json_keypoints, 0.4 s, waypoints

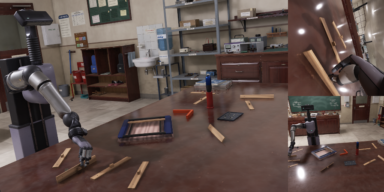R 660 -262 27, 2 -34 -94, 100 -1 3, 1, tips 12 30 105, 13 49 105, 5 37 62, -8 34 56. Base. Camera 1615 -1012 526, -61 76 -20, 79 60 -11
{"arm": {"points": [657.1, -221.4, 140.1, 649.6, -262.4, 27.1, 670.2, -262.6, 27.6], "thumb": [12.3, 29.7, 104.6], "index": [13.2, 49.1, 105.2], "middle": [5.2, 36.6, 62.2], "ring": [-8.3, 34.2, 55.7]}, "base": [0.0, 0.0, 0.000]}

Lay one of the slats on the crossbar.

{"arm": {"points": [633.4, -225.9, 148.4, 624.3, -266.9, 35.4, 647.2, -267.1, 36.0], "thumb": [12.3, 27.7, 104.6], "index": [12.2, 51.1, 105.2], "middle": [5.2, 36.4, 61.9], "ring": [-8.3, 34.2, 55.8]}}
